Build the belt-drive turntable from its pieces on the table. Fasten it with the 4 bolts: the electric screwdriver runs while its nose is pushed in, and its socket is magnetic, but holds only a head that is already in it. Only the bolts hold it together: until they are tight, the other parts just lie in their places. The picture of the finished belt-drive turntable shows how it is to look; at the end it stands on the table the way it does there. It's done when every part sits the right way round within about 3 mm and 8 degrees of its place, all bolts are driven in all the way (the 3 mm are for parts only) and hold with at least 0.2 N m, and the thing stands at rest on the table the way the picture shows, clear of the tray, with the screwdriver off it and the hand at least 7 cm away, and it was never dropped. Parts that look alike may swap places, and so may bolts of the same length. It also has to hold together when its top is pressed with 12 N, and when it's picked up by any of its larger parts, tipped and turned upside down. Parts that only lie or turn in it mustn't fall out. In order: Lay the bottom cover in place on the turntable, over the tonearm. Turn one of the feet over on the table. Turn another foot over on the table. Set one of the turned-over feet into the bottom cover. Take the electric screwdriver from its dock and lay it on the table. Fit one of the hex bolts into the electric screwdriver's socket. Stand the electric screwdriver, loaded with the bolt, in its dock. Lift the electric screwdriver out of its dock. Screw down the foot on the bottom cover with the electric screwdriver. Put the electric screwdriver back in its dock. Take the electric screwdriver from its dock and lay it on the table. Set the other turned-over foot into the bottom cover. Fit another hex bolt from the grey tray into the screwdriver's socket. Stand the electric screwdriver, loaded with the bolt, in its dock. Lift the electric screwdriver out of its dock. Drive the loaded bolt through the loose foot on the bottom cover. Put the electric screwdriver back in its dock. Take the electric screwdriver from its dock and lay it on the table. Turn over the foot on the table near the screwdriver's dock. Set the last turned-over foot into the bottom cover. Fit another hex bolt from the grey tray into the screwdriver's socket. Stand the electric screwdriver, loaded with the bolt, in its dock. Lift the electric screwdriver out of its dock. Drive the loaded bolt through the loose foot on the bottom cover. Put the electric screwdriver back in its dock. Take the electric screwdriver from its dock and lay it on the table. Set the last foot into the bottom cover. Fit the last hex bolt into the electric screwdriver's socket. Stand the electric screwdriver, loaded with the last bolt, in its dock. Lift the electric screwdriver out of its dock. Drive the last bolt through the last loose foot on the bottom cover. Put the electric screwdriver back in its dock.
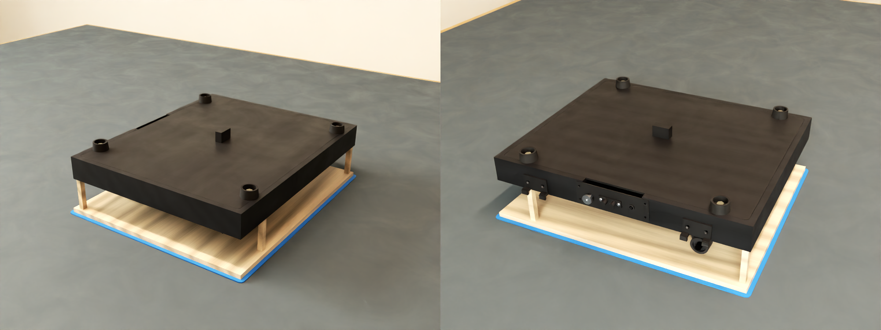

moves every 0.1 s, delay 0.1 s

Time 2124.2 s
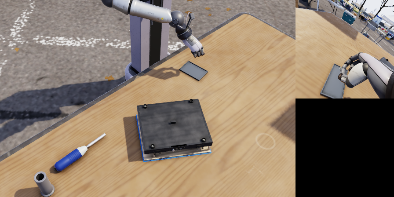C550 R561732512519595524568504427000t515533590i516544592m506537556r491535549e465678543

R500499501499477499500
R500499501499476499500
R500499501499476499500
R500499502499476499500
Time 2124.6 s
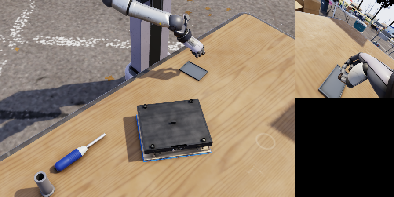C550 R560732512514595527584503446000t515533590i516544592m506537556r491535549e466677541

R501499502500476499500
R501499502500476499500
R501499502500476499500
R501499502499476499500
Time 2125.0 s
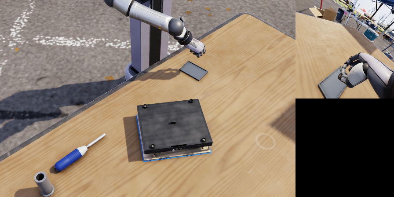C550 R560732513507595530595503468000t515533590i516544592m506537556r491535549e470676539

R500499502499476499500
R500499502499476499500
R501498502500476500500
R501498503500476500500
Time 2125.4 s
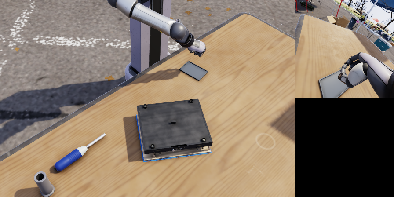C550 R560732513501595530600502493000t515533590i516544591m506537556r491535549e474675536

R501497503500476500500
R500497503500476500500
R500497502500476500500
R500497502500477501500
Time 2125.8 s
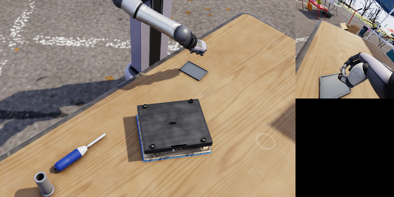C550 R560731514493595530598502518000t515533590i516544591m506537556r491535549e480674533

R501497502500477501500
R501497502501477501500e522501491
R500498503501476501500i500497498
R500498503501476500500
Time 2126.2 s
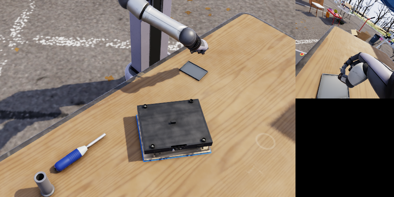C550 R559730514485595527591502541000t515533590i516543591m506537556r491535549e487673530

R500497503501476500500
R500496502500476500500
R500496503500476501500
R500497503500476501500
